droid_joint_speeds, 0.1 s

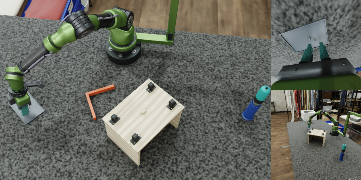R joints 17 49 -38 87 25 53 -37, 391 -362 39, 15 -15 -98, 72 70 0, 26. Camera 894 192 1108, -52 -8 -85, -13 99 -1

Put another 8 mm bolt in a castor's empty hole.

[0.00, 0.00, 0.00, 0.00, 0.00, 0.00, 0.00, 0.89]
